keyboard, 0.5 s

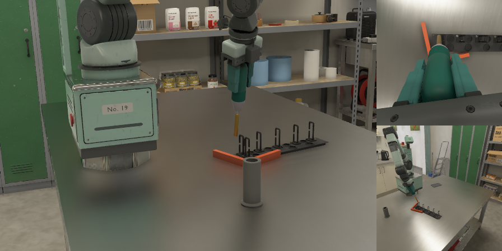R 123 233 1256, -4 95 32, 77 -18 62, 36. Camera 449, -1 26 97, 100 3 0

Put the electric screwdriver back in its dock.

> a8 r49 s36 k10 q1 l3 x10
